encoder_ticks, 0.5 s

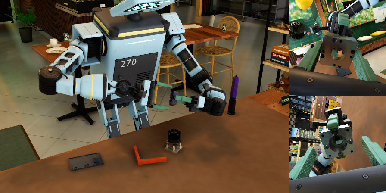R joints 91 55 -92 123 39 -9 95, 463 -48 273, 40 88 -26, 35 -41 -84, 88. L joints 63 13 -44 63 142 -85 -119, 478 -15 265, -41 -88 26, -84 25 -48, 60. Torso joints 465. Camera 1559 -826 870, -78 47 -40, 52 86 -1
3089,2669,1001,3452,2488,1951,3130,88,2770,2195,1548,2765,3663,1085,693,60,465

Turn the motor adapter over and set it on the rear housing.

3052,2625,1033,3421,2468,1935,3131,88,2770,2195,1548,2766,3663,1086,693,50,465
